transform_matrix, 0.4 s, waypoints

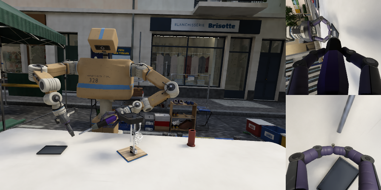R 393 -76 48, -19 32 -93, 76 64 6, 0, tips 0 -8 129, 0 6 130. L 320 78 107, 47 -81 -35, -16 32 -94, 27, tips 0 23 146, 0 -20 146. Base. Camera 1155 336 409, -99 -3 -14, -4 100 4
right matrix: -0.618 0.762 -0.194 0.393 0.696 0.645 0.315 -0.076 0.366 0.060 -0.929 0.048; gripper: 0.000; thumb: 0.000 -0.008 0.129; index: 0.000 0.006 0.130
left matrix: -0.871 -0.155 0.466 0.320 -0.491 0.316 -0.812 0.078 -0.021 -0.936 -0.351 0.107; gripper: 0.027; thumb: 0.000 0.023 0.146; index: 0.000 -0.020 0.146
base: 0.000 0.000 0.000

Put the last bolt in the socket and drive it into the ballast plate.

right matrix: -0.618 0.762 -0.196 0.391 0.696 0.645 0.316 -0.072 0.367 0.059 -0.928 0.046; thumb: 0.000 -0.001 0.124; index: 0.000 -0.002 0.126
left matrix: -0.871 -0.154 0.467 0.320 -0.491 0.315 -0.812 0.078 -0.022 -0.936 -0.350 0.108; gripper: 0.012; thumb: 0.000 -0.003 0.134; index: 0.000 0.015 0.127
